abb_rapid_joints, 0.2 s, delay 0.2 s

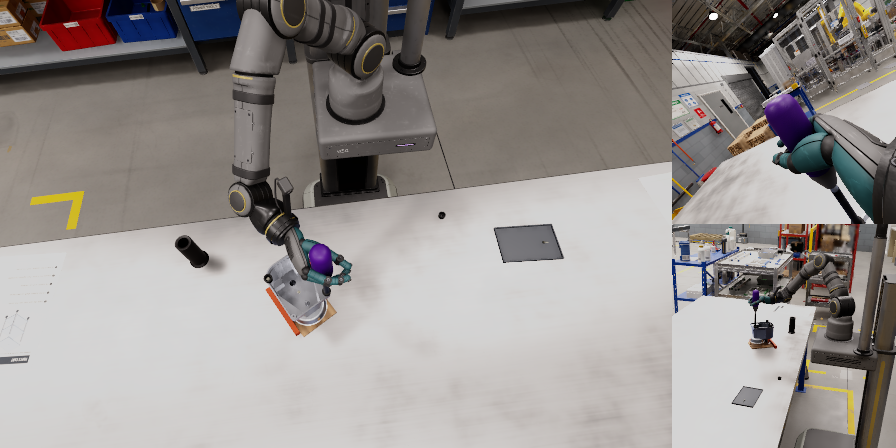R joints 54 40 22 105 88 65 -60, 533 -69 279, 21 96 -18, 98 -21 1, 1, tips 13 40 103, 18 62 104, 3 44 104. Torso joints 577. Base. Camera 757 -80 870, -46 0 -89, 9 100 -4
MoveAbsJ [53.6,39.5,22.0,105.1,87.8,64.7,-59.7], vmax, fine, tool0;
g_MoveTo 0.8;
Set_thumb [12.8,39.7,103.3];
Set_index [17.8,62.5,104.5];
Set_middle [3.2,43.9,104.3];
Set_torso [576.8];
Set_base [0.0,0.0,0.0];

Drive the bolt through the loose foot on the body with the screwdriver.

MoveAbsJ [53.5,40.0,21.9,105.0,87.7,64.6,-60.2], vmax, fine, tool0;
g_MoveTo 0.0;
Set_thumb [17.8,70.8,82.2];
Set_index [16.8,42.2,98.5];
Set_middle [4.2,31.9,97.3];
Set_base [0.0,-0.1,0.0];
